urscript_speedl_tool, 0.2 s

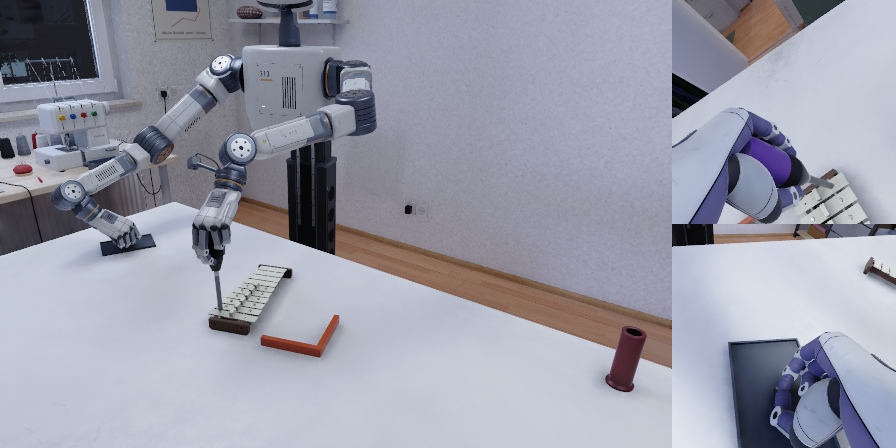R -620 615 1317, 3 95 32, 99 0 -11, 0, tips 18 39 106, 20 51 108, 6 44 65, -10 42 58, -22 41 53. L -252 444 907, 2 100 1, 35 -2 94, 27, tips 14 -22 124, 24 -64 125, 6 -65 125, -10 -44 56, -22 -42 51. Base. Camera 617, 0 38 93, 100 -1 0

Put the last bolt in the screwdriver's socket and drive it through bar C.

speedl(in_tool([0.000, 0.000, 0.000, 0.00, 0.00, 0.00]), a=5) # right
rq_move(254) # right
set_thumb([0.000, 0.000, 0.000]) # right
set_index([0.000, 0.000, 0.000]) # right
set_middle([0.000, 0.005, -0.002]) # right
set_ring([0.000, 0.004, -0.006]) # right
set_little([0.000, 0.000, 0.000]) # right
speedl(in_tool([0.000, 0.000, 0.000, 0.00, 0.00, 0.00]), a=5) # left
rq_move(224) # left
set_thumb([0.008, 0.000, 0.000]) # left
set_index([-0.003, 0.001, -0.005]) # left
set_middle([0.000, 0.000, 0.000]) # left
set_ring([0.000, 0.000, 0.000]) # left
set_little([0.000, 0.000, 0.000]) # left
set_base([0.000, 0.000, 0.00])
